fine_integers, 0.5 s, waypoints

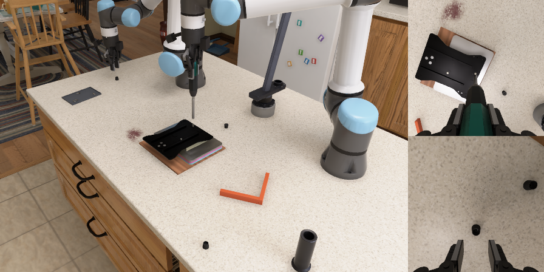R 326 -681 81, -1 0 -100, -87 -50 0, 32. L 347 -42 277, 0 0 -100, -90 -43 0, 28. Camera 1036 817 761, -54 -62 -57, -76 65 1
32618,-68057,8065,-27195,15702,105,3217,34707,-4172,27670,26552,-16740,-15,2843

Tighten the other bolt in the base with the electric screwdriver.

32640,-68059,8111,-27192,15704,100,3216,34791,-4196,26625,26561,-16746,21,0
